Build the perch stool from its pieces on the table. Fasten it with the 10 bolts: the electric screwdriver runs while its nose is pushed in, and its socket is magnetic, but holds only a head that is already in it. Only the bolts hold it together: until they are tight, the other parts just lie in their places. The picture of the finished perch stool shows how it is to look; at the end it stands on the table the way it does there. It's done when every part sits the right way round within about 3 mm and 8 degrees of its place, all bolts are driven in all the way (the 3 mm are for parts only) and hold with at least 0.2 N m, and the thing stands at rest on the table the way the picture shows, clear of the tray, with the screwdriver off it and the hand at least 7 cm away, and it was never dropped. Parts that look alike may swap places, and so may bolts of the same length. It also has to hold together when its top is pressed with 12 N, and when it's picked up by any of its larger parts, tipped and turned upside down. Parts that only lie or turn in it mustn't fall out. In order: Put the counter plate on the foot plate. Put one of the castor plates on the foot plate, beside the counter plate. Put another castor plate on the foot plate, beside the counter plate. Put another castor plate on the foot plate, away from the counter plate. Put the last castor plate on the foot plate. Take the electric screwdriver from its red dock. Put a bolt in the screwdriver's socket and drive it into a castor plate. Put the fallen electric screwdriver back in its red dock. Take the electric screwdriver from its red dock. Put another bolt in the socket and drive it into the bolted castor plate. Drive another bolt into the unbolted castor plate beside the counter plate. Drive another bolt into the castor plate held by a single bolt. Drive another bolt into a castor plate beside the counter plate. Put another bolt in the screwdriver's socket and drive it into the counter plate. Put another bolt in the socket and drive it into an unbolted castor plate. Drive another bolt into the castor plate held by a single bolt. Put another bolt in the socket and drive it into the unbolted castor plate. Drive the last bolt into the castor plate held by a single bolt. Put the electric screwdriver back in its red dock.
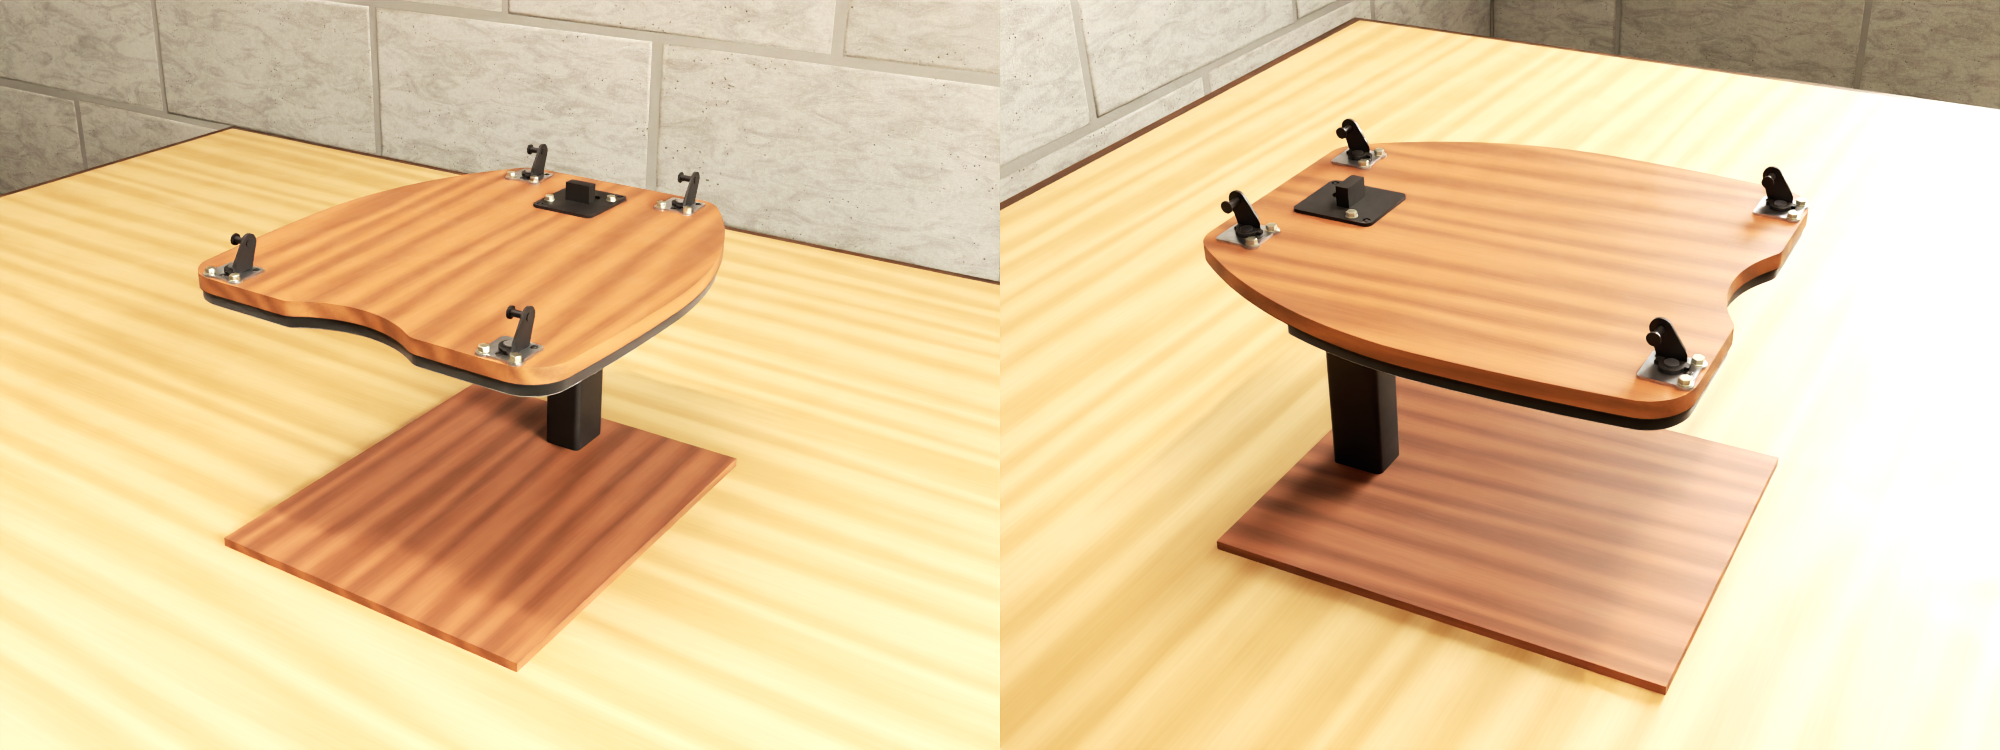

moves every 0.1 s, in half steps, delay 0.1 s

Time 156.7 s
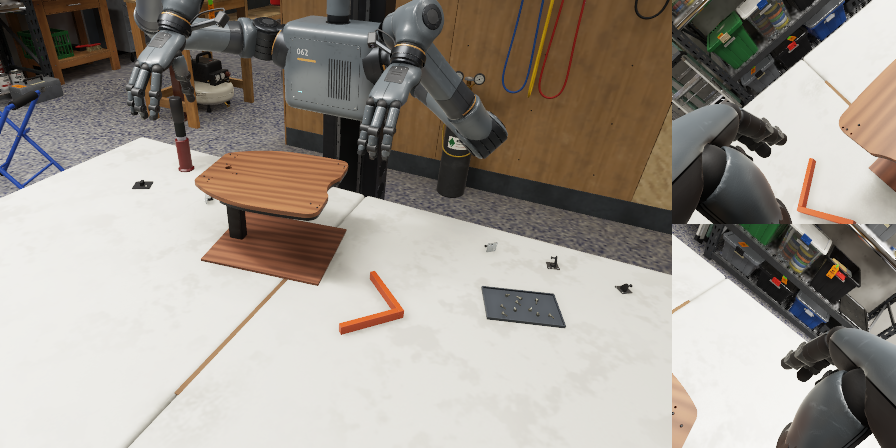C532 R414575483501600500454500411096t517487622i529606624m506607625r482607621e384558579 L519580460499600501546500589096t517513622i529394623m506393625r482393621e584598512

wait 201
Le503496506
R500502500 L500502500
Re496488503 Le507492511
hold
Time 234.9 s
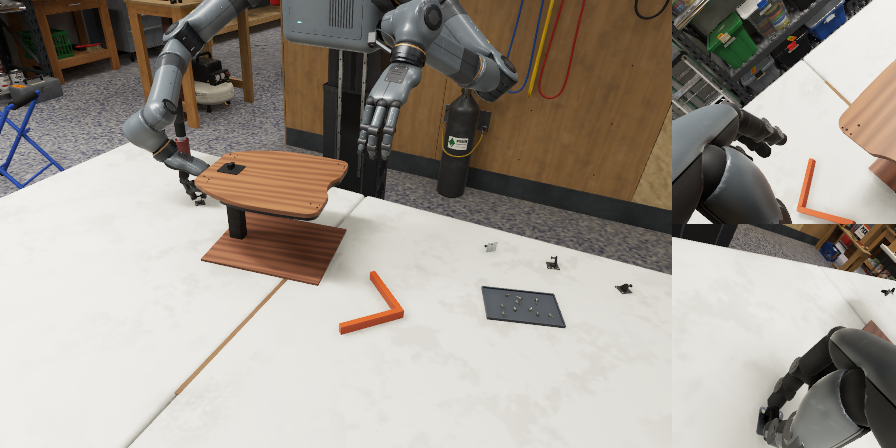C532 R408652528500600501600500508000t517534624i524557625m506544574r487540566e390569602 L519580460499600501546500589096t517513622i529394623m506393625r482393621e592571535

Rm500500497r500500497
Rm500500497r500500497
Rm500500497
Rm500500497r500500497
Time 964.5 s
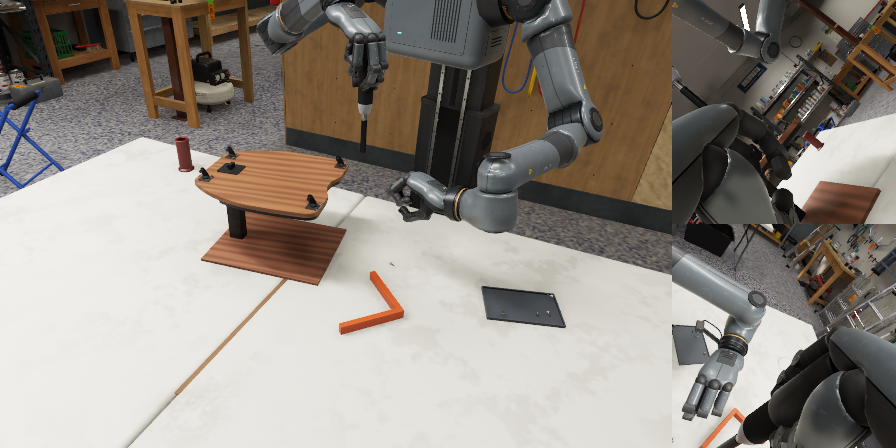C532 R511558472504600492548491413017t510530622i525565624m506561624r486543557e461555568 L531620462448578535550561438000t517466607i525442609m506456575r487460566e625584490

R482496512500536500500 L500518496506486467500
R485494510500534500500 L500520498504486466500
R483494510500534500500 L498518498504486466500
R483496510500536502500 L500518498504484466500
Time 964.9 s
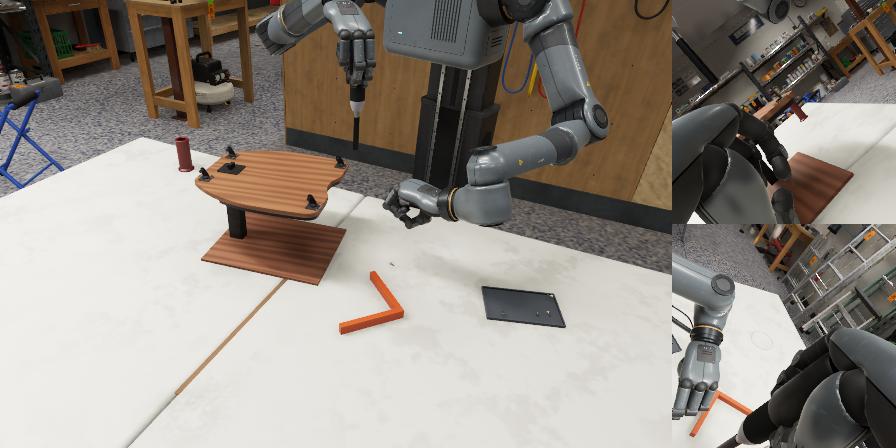C532 R506557474502600491523491403017t510530622i525565624m506561624r486543557e460556571 L531625461466588534570548447000t517466607i525442609m506456575r487460566e626582488

R485496508500536502500 L500518498504484468500
R487494508500534500500 L500518496504486468500
R487496508502534500500 L500518496506486467500
R489498509502534500500 L500518498506484467500
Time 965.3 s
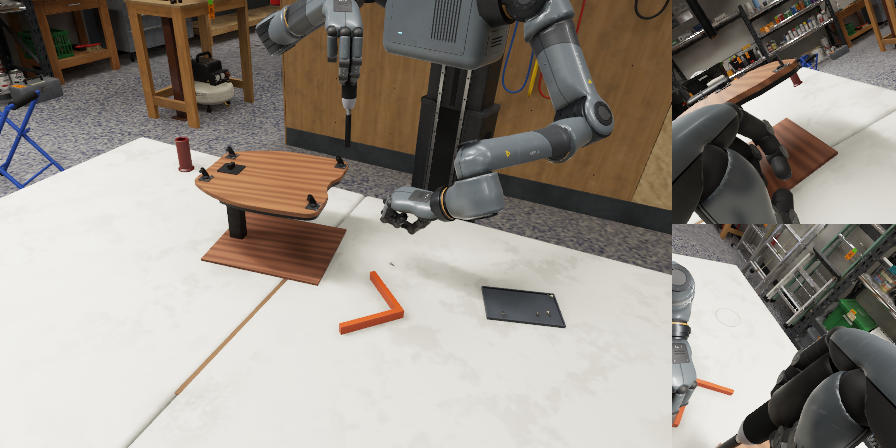C532 R503557476499600491495491401017t510530622i525565624m506561624r486543557e460556571 L531629460486592535586530458000t517466607i525442609m506456575r487460566e626580485

R489496507500534500500 L500518498504484468500e496486483
R491494507500536500500 L502518498502482470500
R493496507500536502500 L504518499499478472500
R493496507500534502500 L502516500497476473500
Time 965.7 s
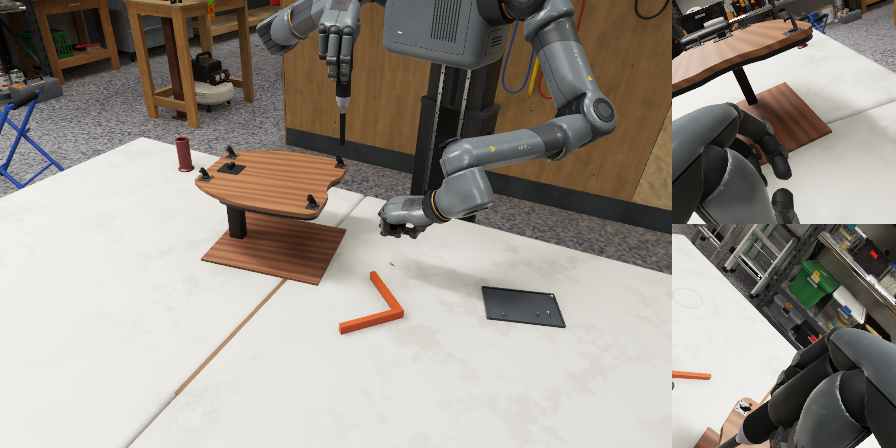C532 R500556477496600491468491406017t510530622i525565624m506561624r486543557e461556568 L532634459503593537595509471000t517466607i525442609m506456575r487460566e626578482

R493496505500532500500t507532487 L502516500497474475500
R493496505500526500500 L502516500497472475500
R495498505502518500500 L502516500495472477500
R498498504502510500500t508532487 L502516500495472477500
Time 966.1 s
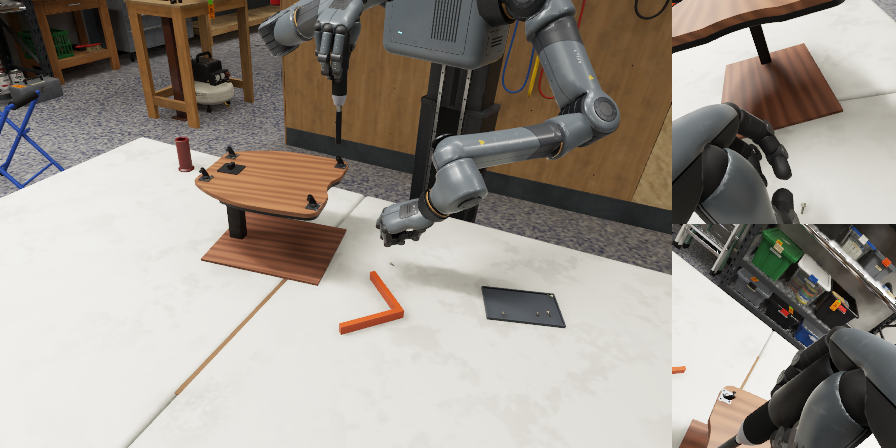C532 R498556478495600493450491414017t509530622i525565624m506561624r486543557e463555565 L533637459513592536599489492000t517466607i525442609m506456575r487460566e627577483

L502516500495474475500
L502514500495474475500
L500514500495472477500
L500512500492470483500
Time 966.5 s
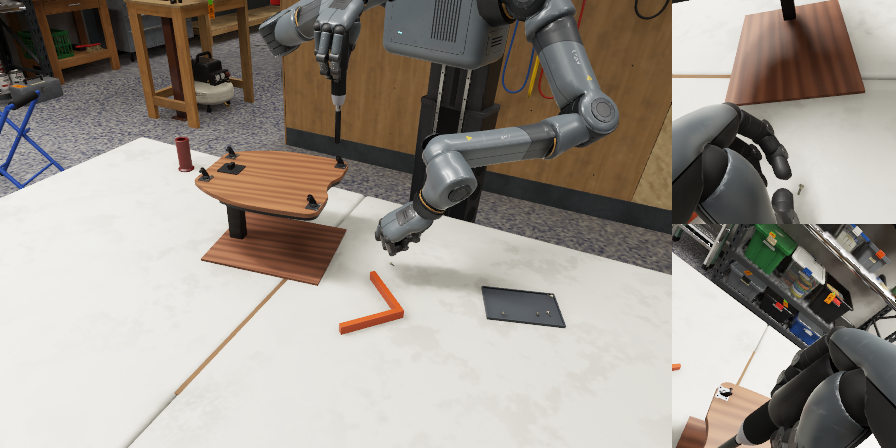C532 R498556478495600493449491414017t509530622i525565624m506561624r486543557e463555565 L534641459522590537595471513000t517466607i525442609m506456575r487460567e626578483

L502512500489468489500
L504512500489466493500
L504512502489466495500
Rt509532487 L504510500487466494500
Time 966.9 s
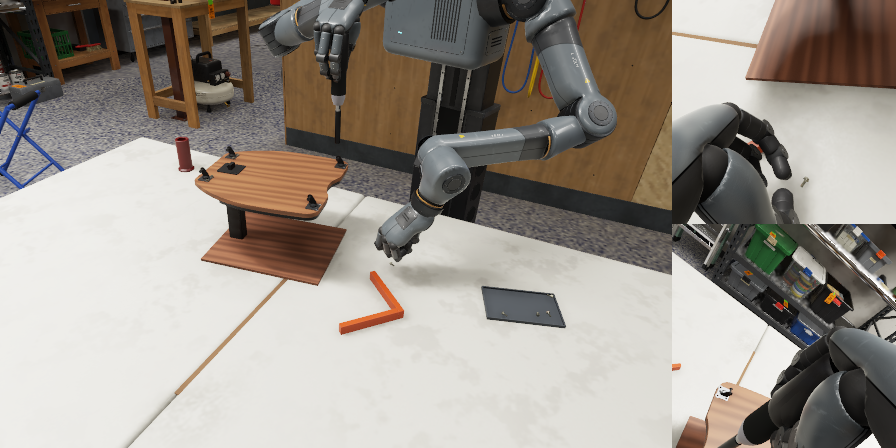C532 R498556478495600493449491414017t509530622i525565624m506561624r486543557e463555565 L534644459519592535586467539000t517466607i525442609m506456575r487460566e628580487

L504510502487466494500
L504510502489466495500
L502510502488466497500
L504508502487468504500
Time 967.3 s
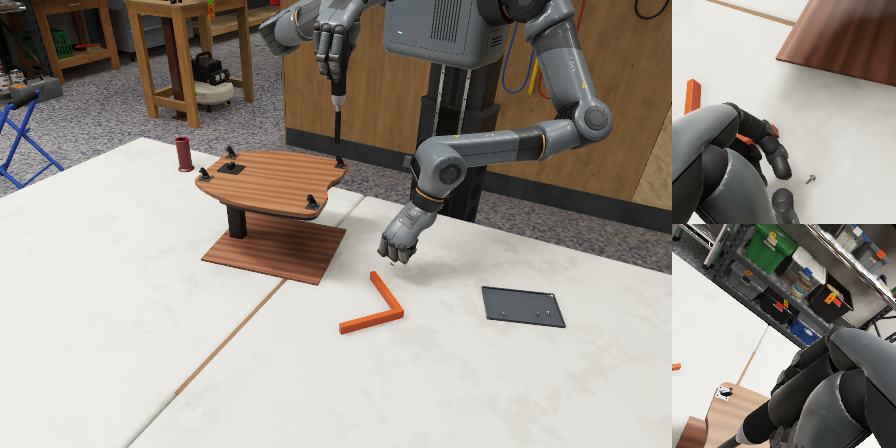C532 R498556478495600493449491414017t510530622i525565624m506561624r486543557e463555565 L534646459514594531571468563000t517466607i525442609m506456575r487460567e629584493

L506508503489468511500
L506508503488468515500
Rt508532487 L504508502488470517500
L503508504488470519500
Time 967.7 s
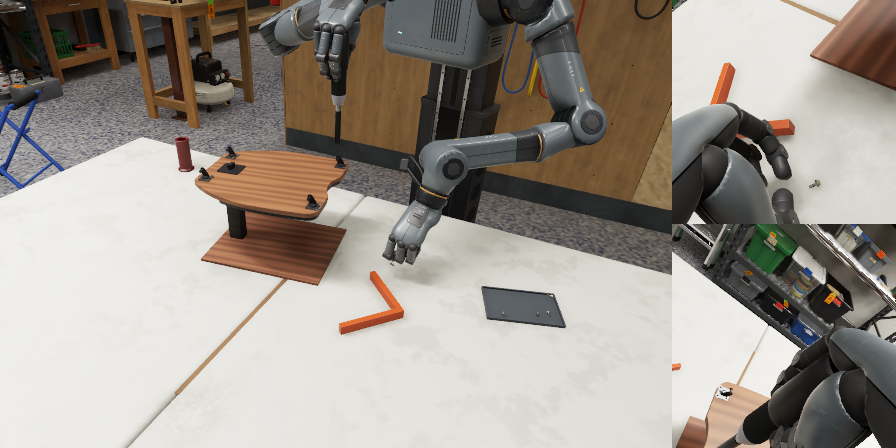C532 R498556478495600493449491414017t510530622i525565624m506561624r486543557e463555565 L535648459497597524556481581000t517466607i525442609m506456575r487460567e633588503

L504506502490472517500
L504506502492476515500
L504506502493484509500
L502504502496492503500
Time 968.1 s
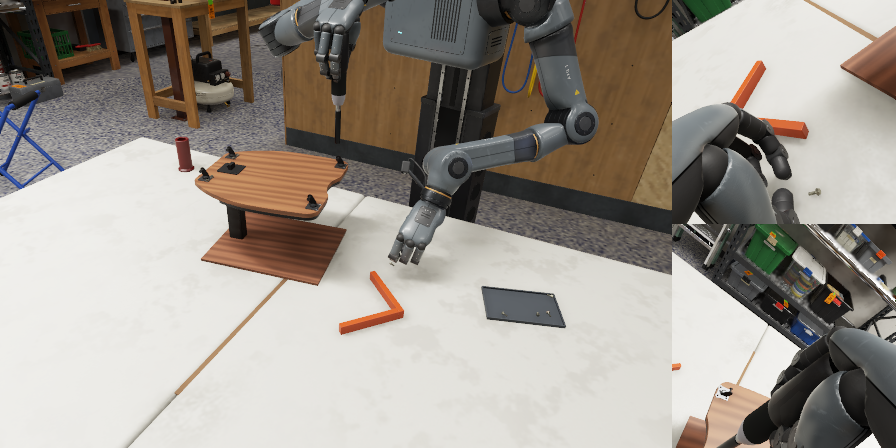C532 R498556478495600493449491414017t510530622i525565624m506561624r486543557e463555565 L535649459483597516542492591000t517466607i525442609m506456575r487460567e634591514

hold
L500500500
hold
hold
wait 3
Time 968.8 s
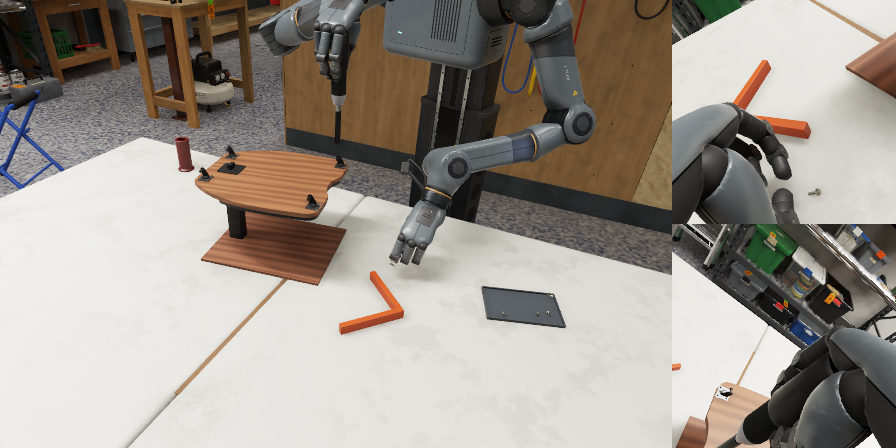C532 R498556478495600493449491414017t510530622i525565624m506561624r486543557e463555565 L535649459483597515541493591000t517466607i525442609m506456575r487460567e634591515

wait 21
Rt507532487
hold
hold
Rt508532487
hold
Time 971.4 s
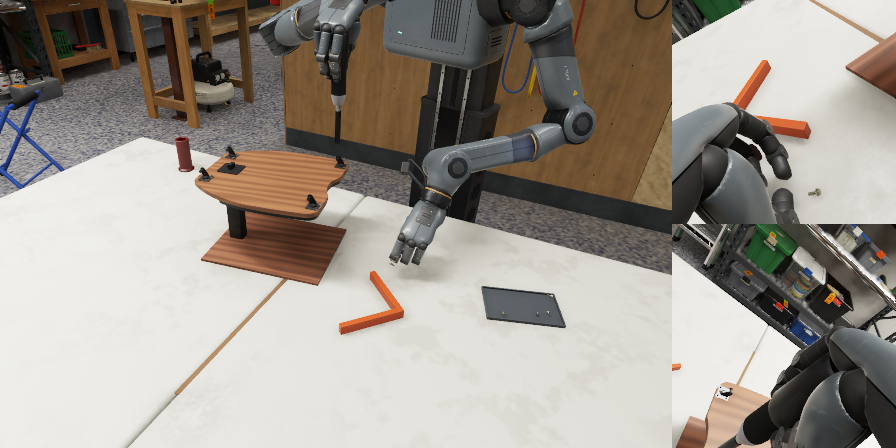C532 R498556478495600493449491414017t509530622i525565624m506561624r486543557e463555565 L535649459483597515541493591000t517466607i525442609m506456575r487460567e634591515

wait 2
Ri498481492
Rt509532487
hold
L496506503500502500500
L487516508500506500500
L485522510500506500500
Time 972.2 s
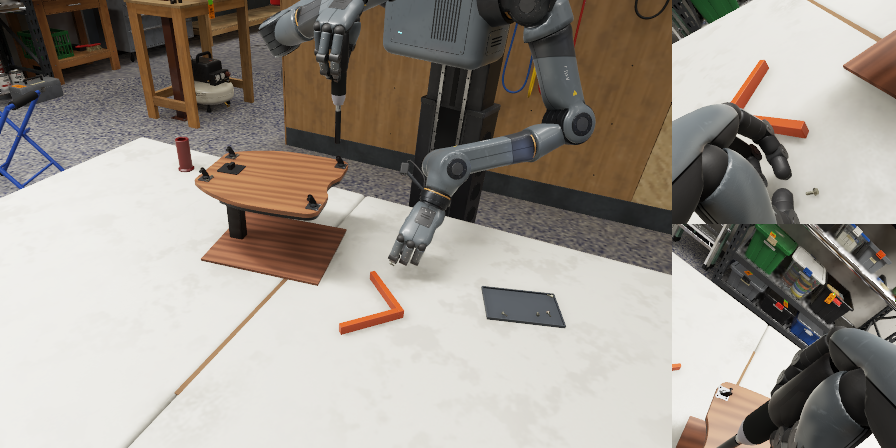C532 R498556478495600493449491414017t510530622i525565624m506561624r486543557e463555565 L534651460483597516543493590000t517466607i525442609m506456575r487460567e633592514

L487524508500506500500
L489520505500506502500
L496516501500506502500
L500508502500506500500
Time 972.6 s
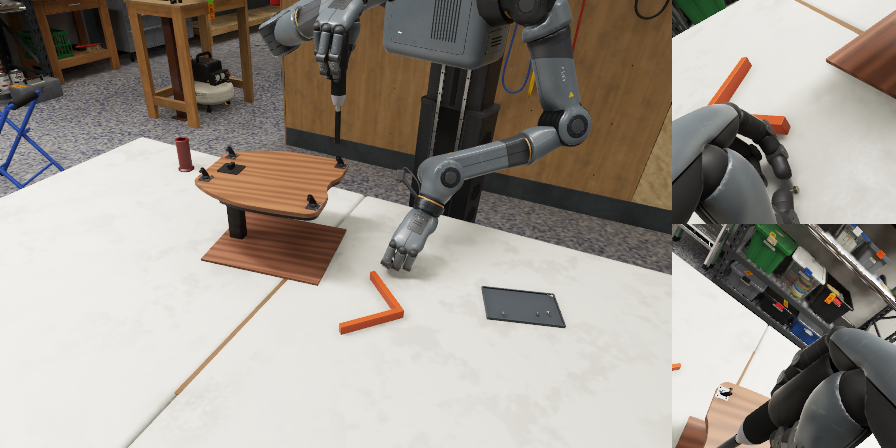C532 R498556478495600493449491414017t510530622i525565624m506561624r486543557e463555565 L532655461483597517547493588000t517466607i525442609m506456575r487460567e631592514

hold
L500500500
L500500500
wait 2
L500502500
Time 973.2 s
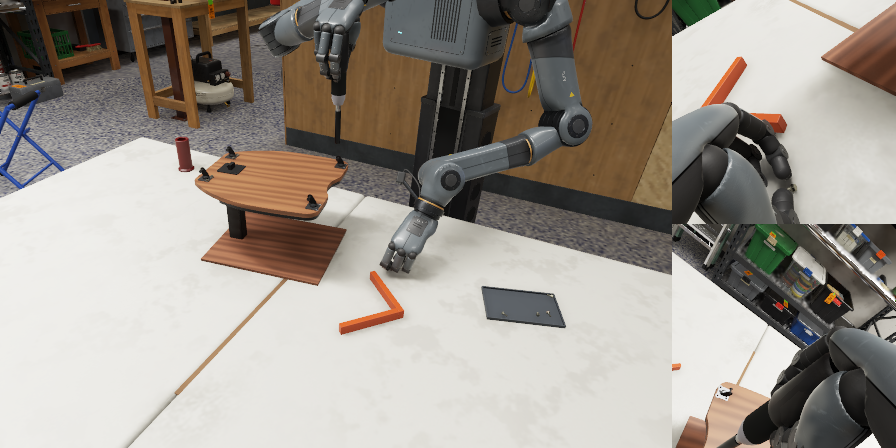C532 R498556478495600493449491414017t510530622i525565624m506561624r486543557e463555565 L532656461484597517548493587000t517466607i525442609m506456575r487460567e632592513

hold
L500502502
L500504502
L500504502
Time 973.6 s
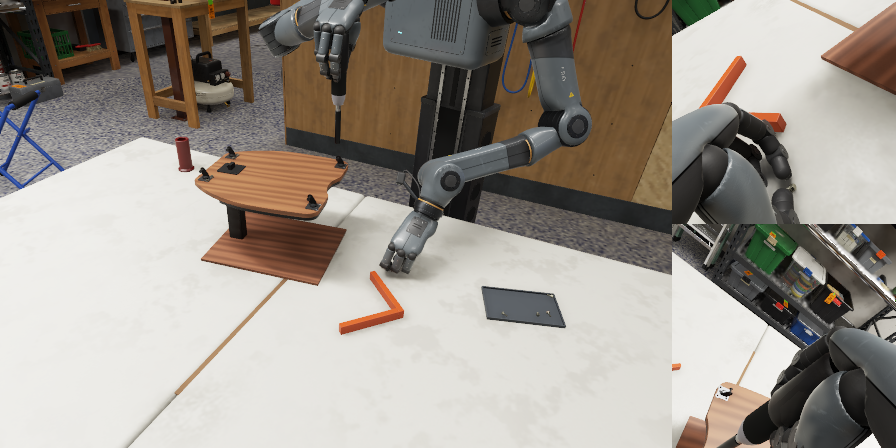C532 R498556478495600493449491414017t510530622i525565624m506561624r486543557e463555565 L532657461484597517548493587000t517466607i525442609m506456575r487460567e631592513

L500504502
L500504502
L502504502
L502504500
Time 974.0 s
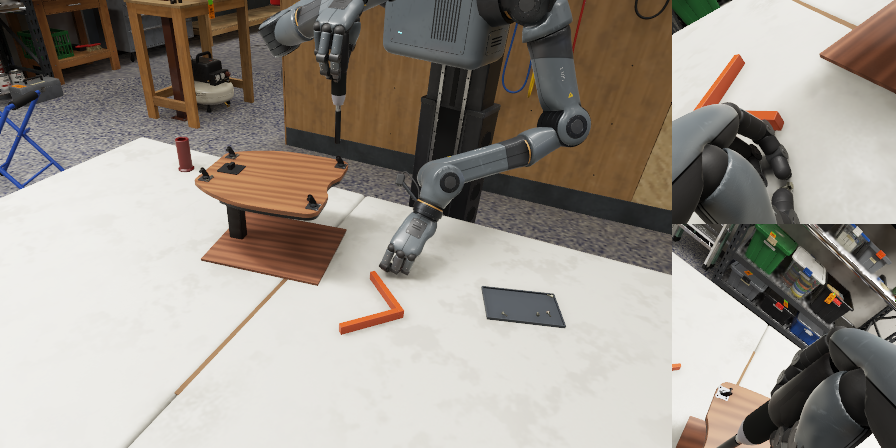C532 R498556478495600493449491414017t510530622i525565624m506561624r486543557e463555565 L531657461484597517548493587000t517465607i525442608m506456575r487460567e631592514

L500500500i500500501
Lt500500501
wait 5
Lt500499500i500501500
L502500500t500495500i500505500
hold
Li500505500
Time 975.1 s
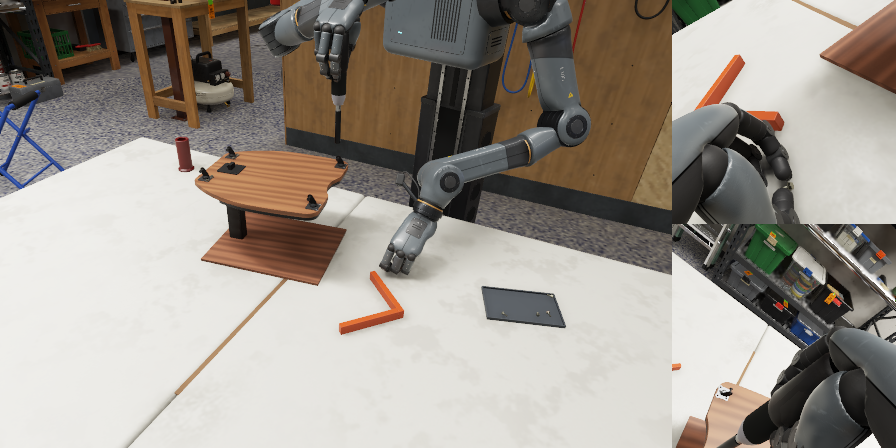C532 R498556478495600493449491414017t510530622i525565624m506561624r486543557e463555565 L532657461484597517548493587000t517463608i525445609m506456575r487460567e631592513

Lt500496500i500504500
Lt500501500i500501500
Lt500499499i500502499m500500498r500500499
Lm500500497r500500497
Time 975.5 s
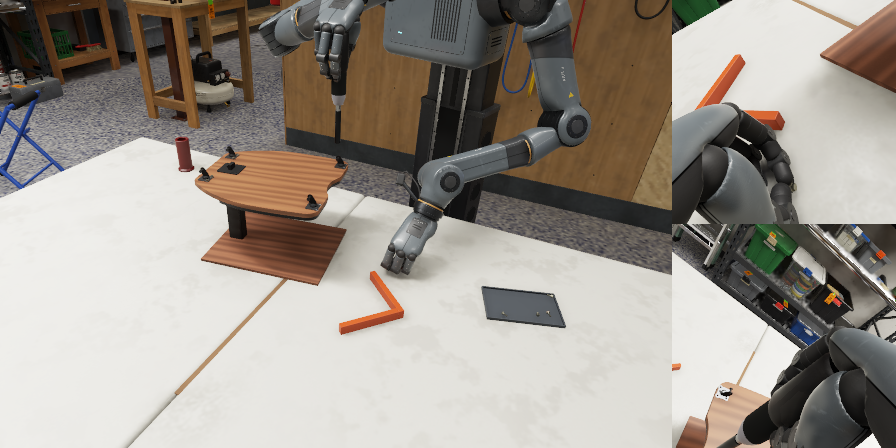C532 R498556478495600493449491414017t510530622i525565624m506561624r486543557e463555565 L532657461484597517548493587000t517460608i524448609m506456575r487460566e631592513

L500500502t501496499i500504498
L500498502t501496499m500500497r500500497
L500496502m500500497r500500497
L500492500m500500497
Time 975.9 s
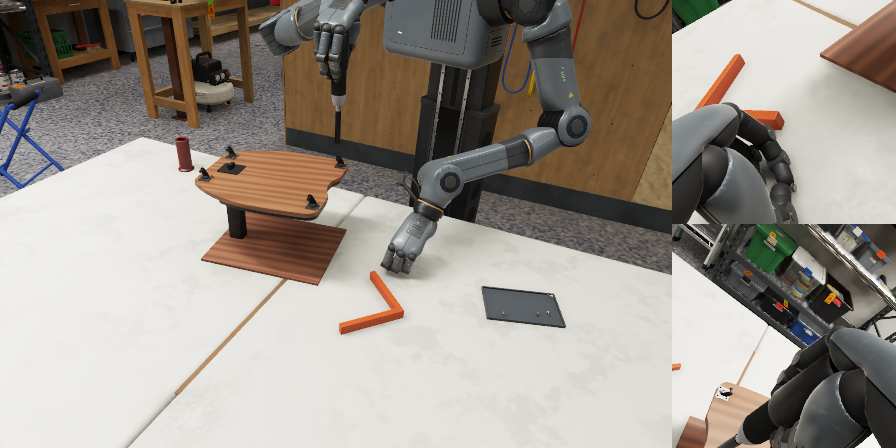C532 R498556478495600493449491414017t510530622i525565624m506561624r486543557e463555565 L532657461484597517548493587000t517460607i524448609m506456572r487460563e631592514

L502490500m500500497r500500497
L500488502m500500497r500499498
L500484502r500499498
L500482500m500500498
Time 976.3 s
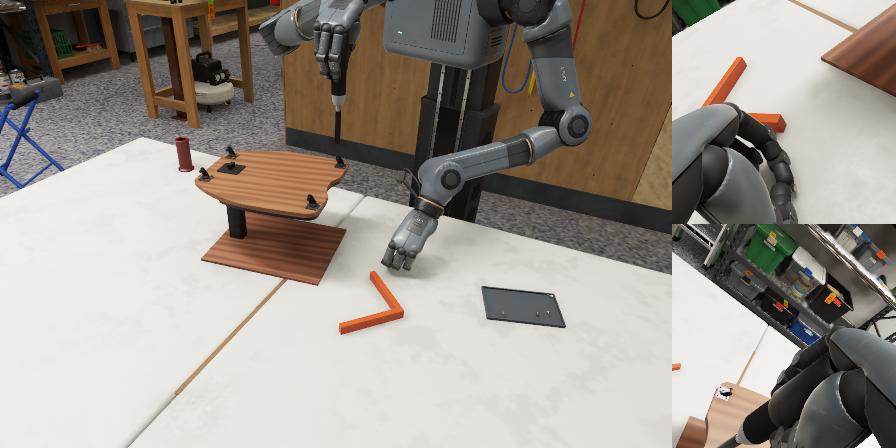C532 R498556478495600493449491414017t510530622i525565624m506561624r486543557e463555565 L532655461484597517548493587000t517460607i524448609m506456568r487459560e632592513

L500486500
hold
L500498500
hold
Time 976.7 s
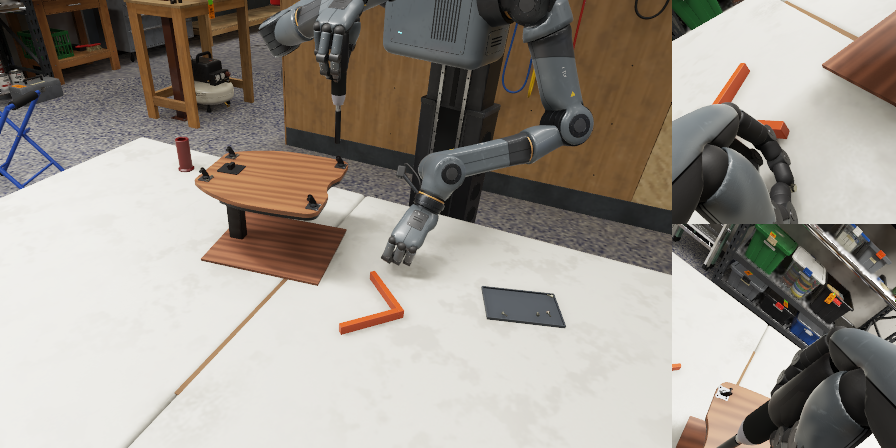C532 R498556478495600493449491414017t510530622i525565624m506561624r486543557e463555565 L532652461484597517548493587000t517460607i524448609m506456566r487459559e632592513

hold
hold
hold
hold
hold
hold
hold
hold
Li500504497
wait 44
L500494500504500502500
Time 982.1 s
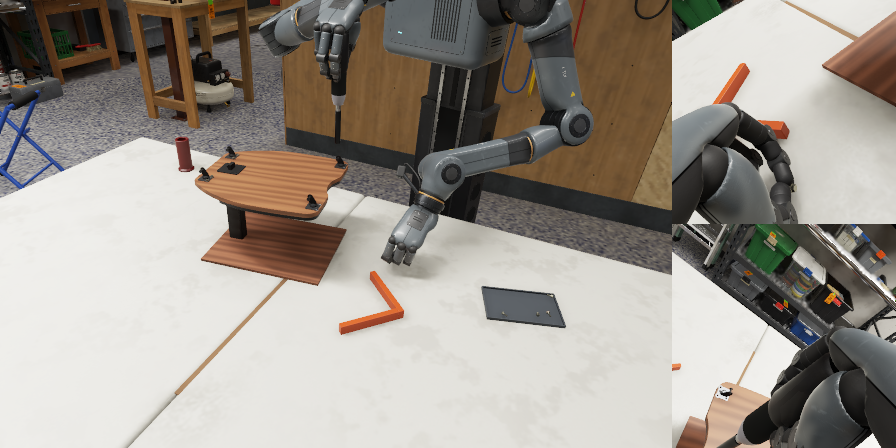C532 R498556478495600493449491414017t510530622i525565624m506561624r486543557e463555565 L532652461484597517548493587000t517460607i524448609m506456566r487459559e632592513

L500486498511502505500
L501478494521502509500
L501472492529504512500
L499464492535506512500
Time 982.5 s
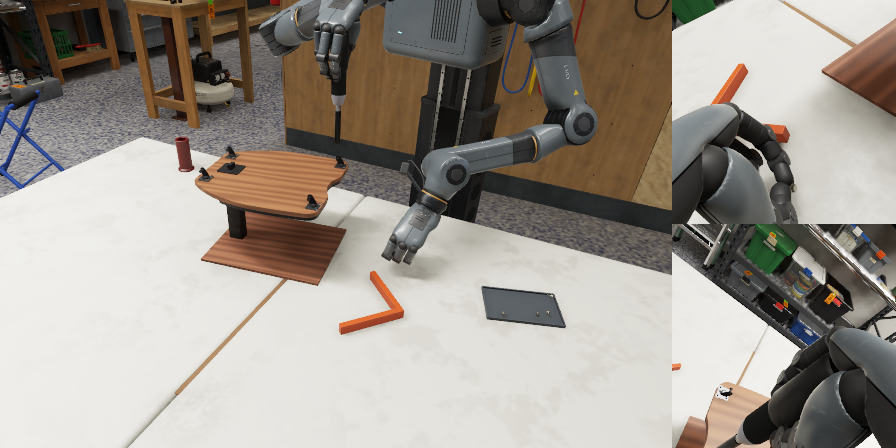C532 R498556478495600493449491414017t510530622i525565624m506561624r486543557e463555565 L531649461479594528550485586000t517460607i524448609m506456566r487459559e634589508

L499456490535506512500
L499450488534504514500
L498444488534504514500
L495442489534506514500
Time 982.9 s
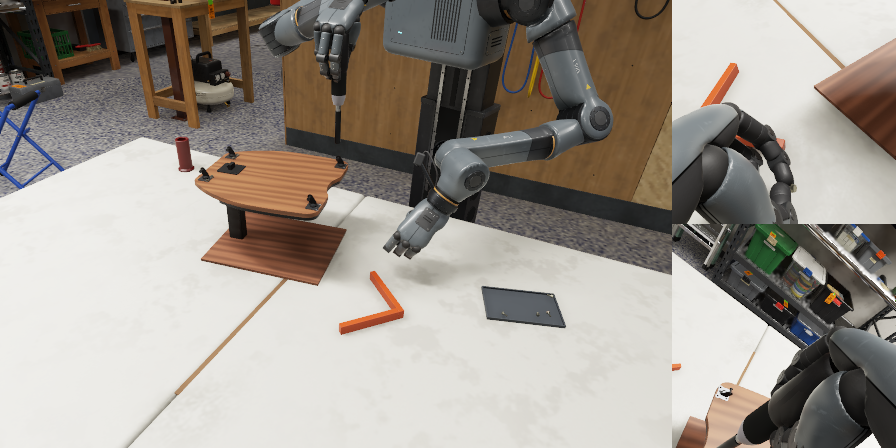C532 R498556478495600493449491414017t510530622i525565624m506561624r486543557e463555565 L531639459471580552555469578000t517460607i524449609m506456566r487459559e636584499

L495442489534506514500
L495444489537506513500
L493446489537506513500
L495448489534506514500
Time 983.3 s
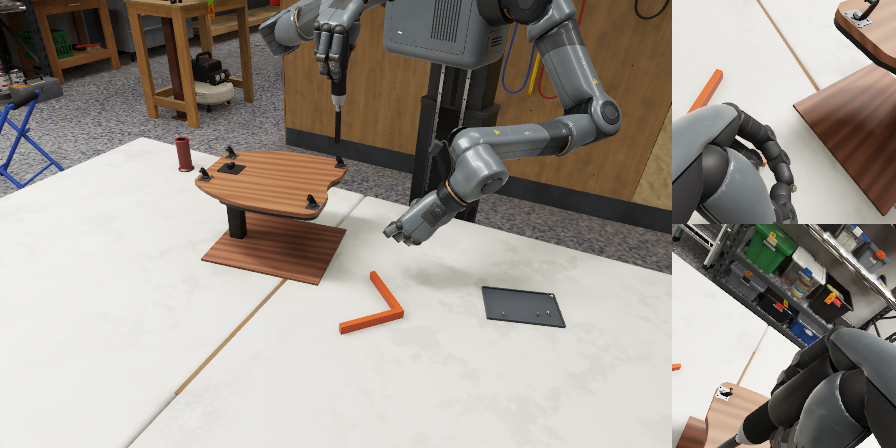C532 R498556478495600493449491414017t510530622i525565624m506561624r486543557e463555565 L529626458467560572562456565000t517460607i524449609m506456566r487459559e634581492

L497450490534504514500
R502486500 L497454492535504512500
R504468500e496478487 L495458495534506514500
R511462495e490460483 L494462499534506514500
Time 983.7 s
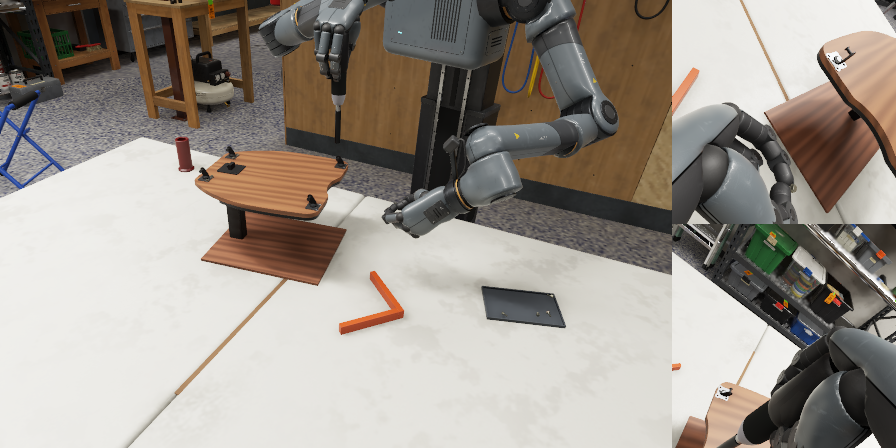C532 R498554478495600493449491414017t510530622i525565624m506561624r486543557e463553564 L528615456465536586569448550000t517459607i524449609m506456566r487459559e629581488

R520464488500498500500e490450481 L494466503535506512500
R532480482500494500500e495452479 L493472507535506512500
R543502475500490500500 L493482511534504514500
R552518470500490500500e518490472 L492488515531504512500
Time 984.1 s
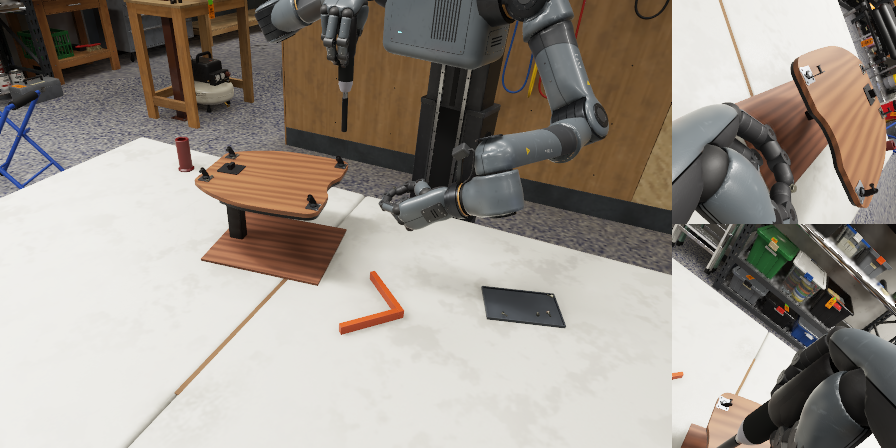C532 R504549475494600493452491413017t510530622i525565624m506561624r486543557e462545559 L527607457466508594577445532000t517459607i524449609m506456566r487459559e623583487

R561524467500490500500 L494492515523504509500
R563526467498488500500 L497494512513502506500
R558526469498488500500
R548526474500490500500
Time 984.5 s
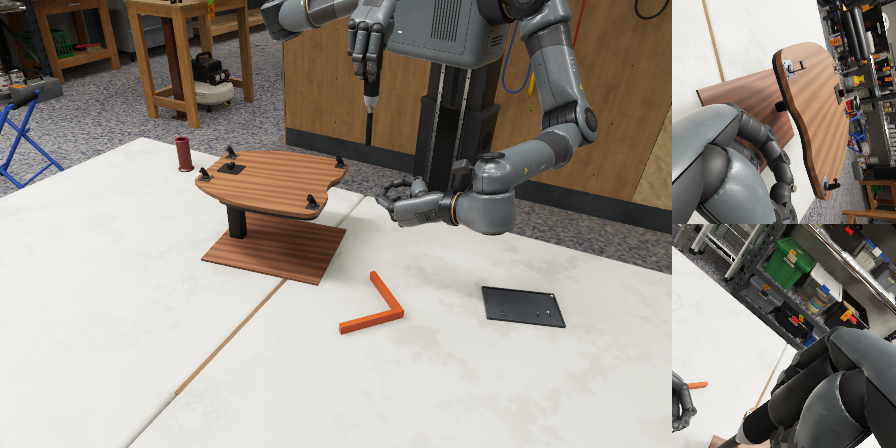C532 R517555468495600493459491409017t510530622i525565624m506561624r486543557e468545552 L526605460468492594581445523000t517459607i524449609m506456566r487459559e621584488

R536528482500490500500
R524526489498490500500
R513526496498492498500
R504518500
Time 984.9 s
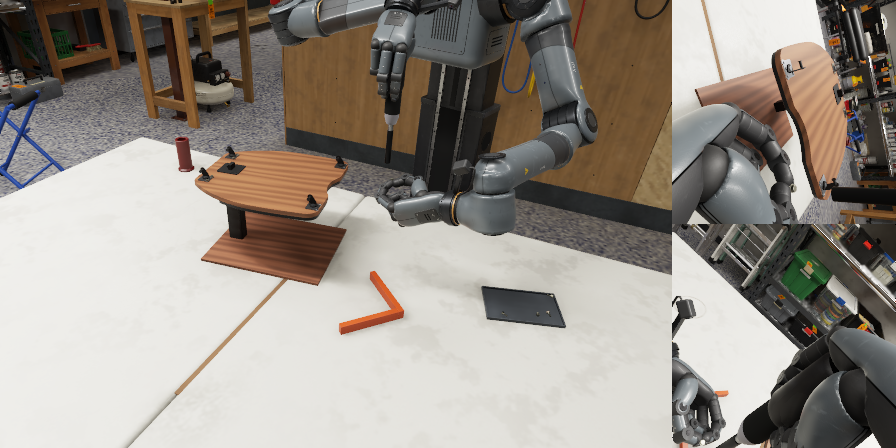C532 R524561464495600492466491406017t510530622i525565624m506561624r486543557e471547550 L526605460468492594581445523000t517459607i524449609m506456566r487459559e621584488

hold
hold
hold
hold
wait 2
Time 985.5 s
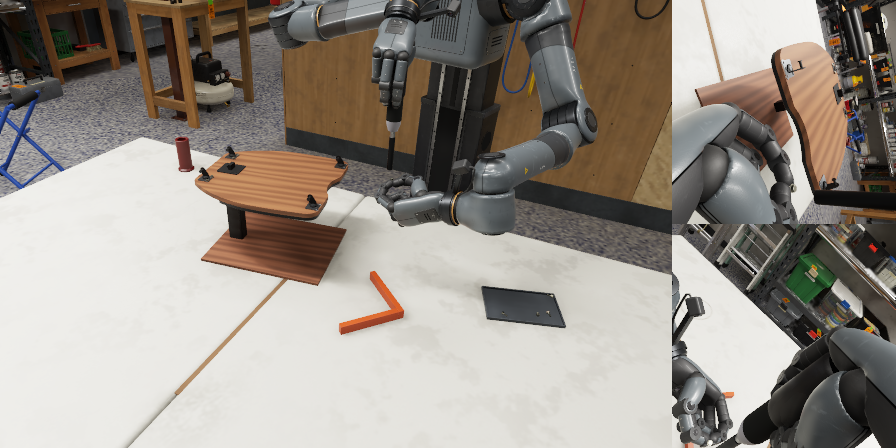C532 R524563464496600492467491406017t510530622i525565624m506561624r486543557e471547551 L526605460468492594581445523000t517459607i524449609m506456566r487459559e621584488

Li500504498
hold
Lt501497498
hold
hold
Rt509532487
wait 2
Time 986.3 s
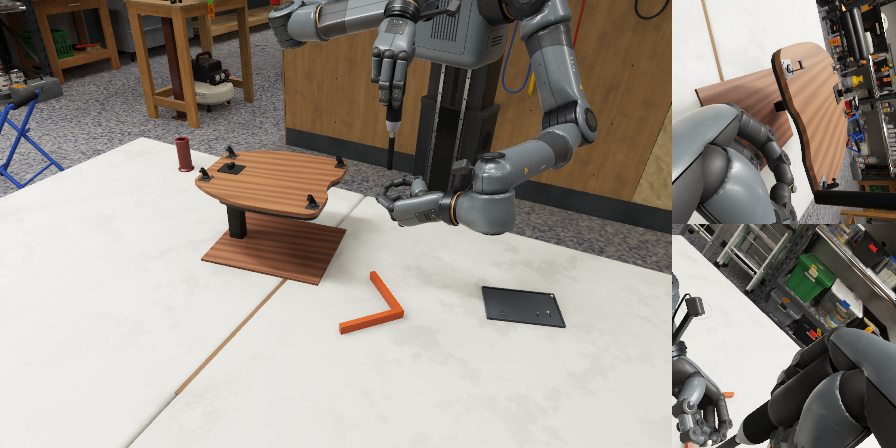C532 R524563464496600492467491406017t510530622i525565624m506561624r486543557e471547551 L526605460468492594581445523000t517460607i524449609m506456566r487459559e621584488

hold
L497498506
L494496513
Rt508532487 L492496519
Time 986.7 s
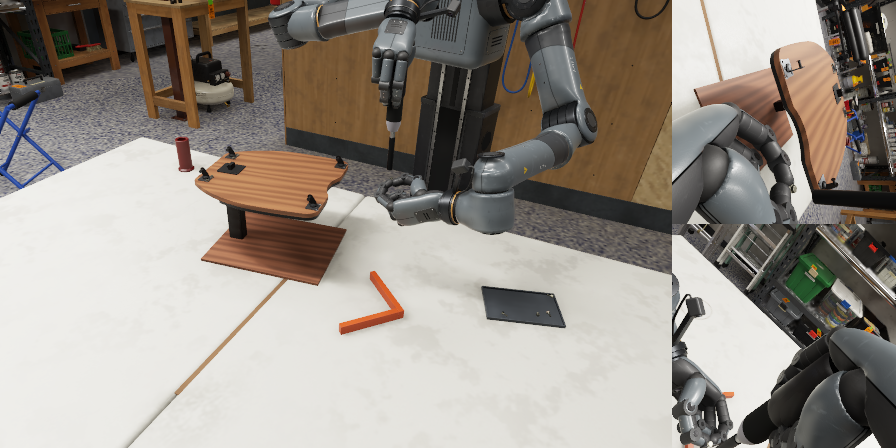C532 R524563464496600492467491406017t510530622i525566624m506561624r486543557e471547551 L525604461468492594581445523000t517460607i524449609m506456566r487459559e621584489

L492496517
L495494511
L499494506
L502494502
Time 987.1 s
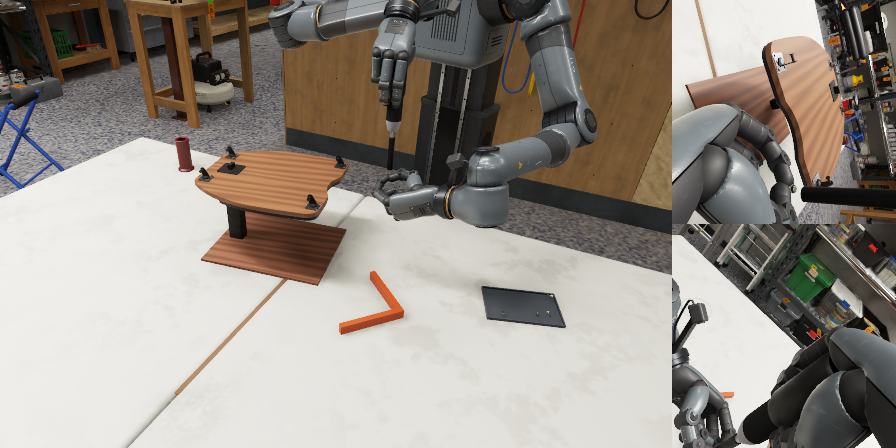C532 R524563464496600492467491406017t510530622i525565624m506561624r486543557e471547551 L524603464468492594581445523000t517460607i524449609m506456566r487459559e622585490

hold
hold
L500498500
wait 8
R500500500
hold
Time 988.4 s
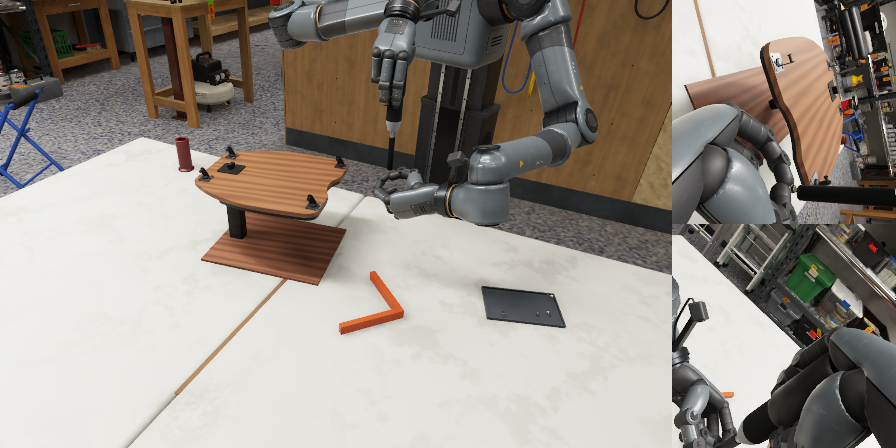C532 R524563464496600492467491406017t510530622i525565624m506561624r486543557e471547551 L524603464468492594581445523000t517460607i524449609m506456566r487459559e622584490

hold
hold
R500498502
hold
R500500500
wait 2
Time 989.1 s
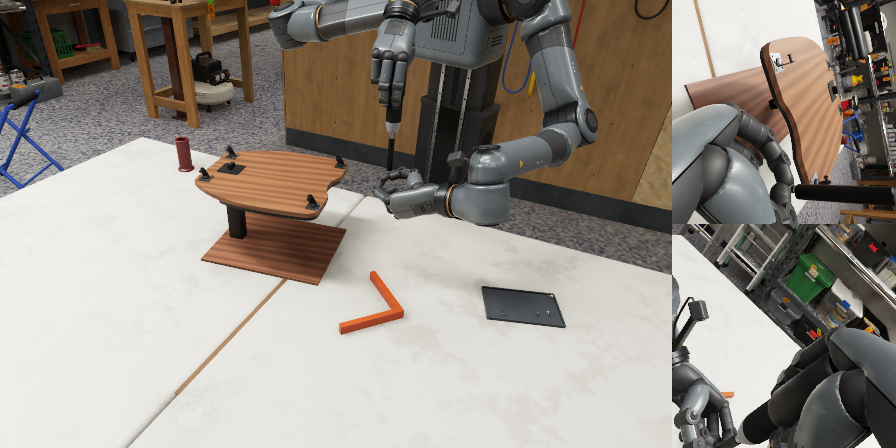C532 R524564463496600492467491406017t510530622i525565624m506561624r486543557e471548551 L524603464468492594581445523000t517460607i524449609m506456566r487459559e622584490

R500498500
hold
R500500502
hold
hold
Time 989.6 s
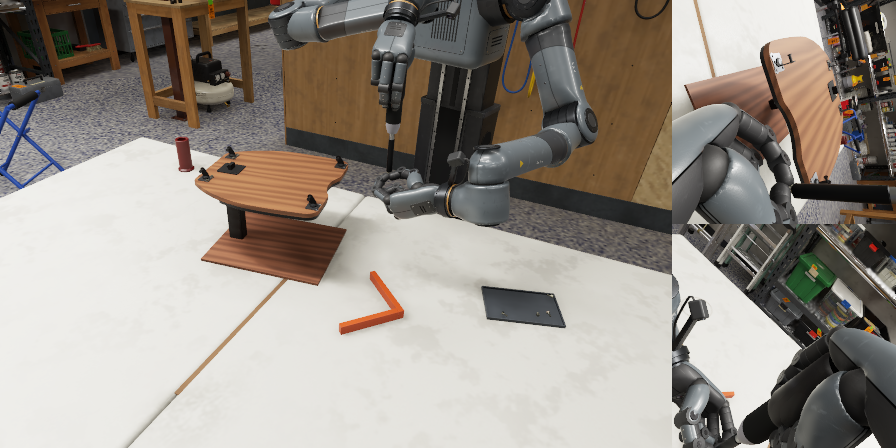C532 R524564463496600492467491406017t510530622i525565624m506561624r486543557e471548551 L524603464468492594581445523000t517460607i524449609m506456566r487459559e622584490

R498500500t507532487
hold
Rt508532487
hold
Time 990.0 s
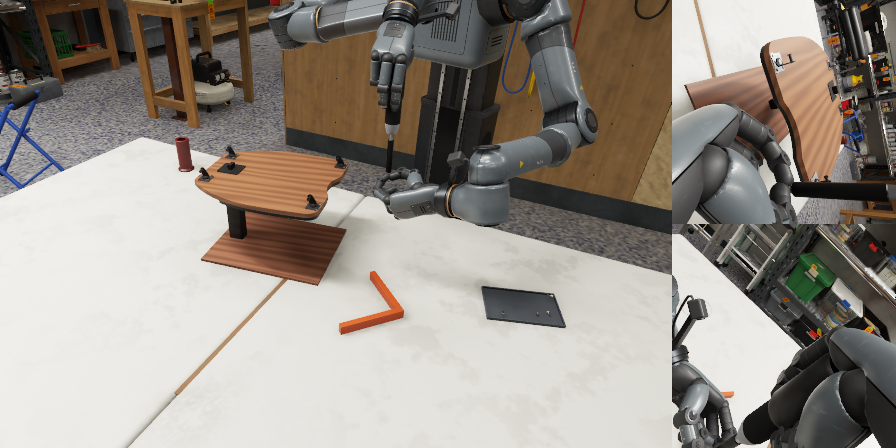C532 R524564463496600492467491406017t509530622i525565624m506561624r486543557e471548551 L524603464468492594581445523000t517460607i524449609m506456566r487459559e622585490

hold
Lt502497498
hold
R500498500
R496498498
R498498498
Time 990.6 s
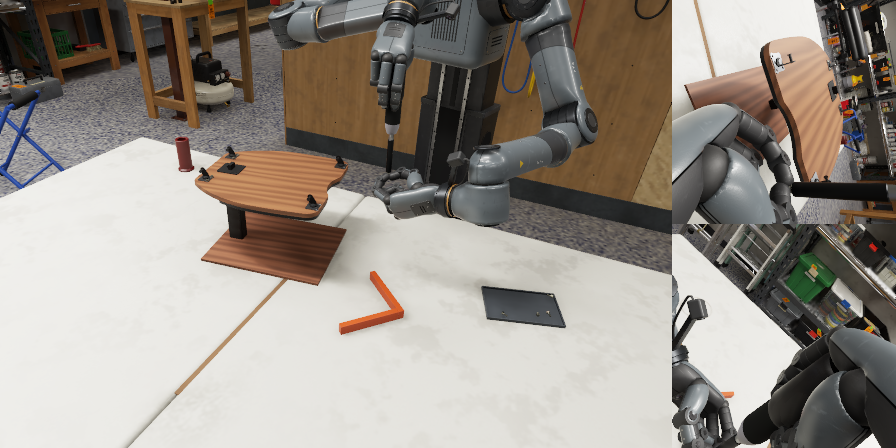C532 R524564463496600492467491406017t509530622i525565624m506561624r486543557e471548551 L524603464468492594581445523000t517460607i524449609m506456566r487459559e622585490

R504498502
R507498505
R509498507
R506500503
